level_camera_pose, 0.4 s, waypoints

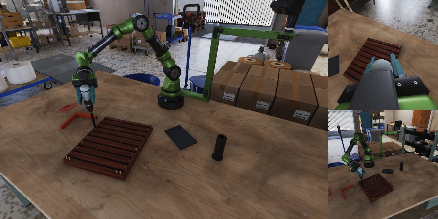R -328 381 652, 21 58 -79, -97 0 -25, 41. Camera 586, 0 54 84, 100 -1 0
R418595413521558421403500475041

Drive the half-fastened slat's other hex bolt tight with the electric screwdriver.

R418593413521558421403500475032
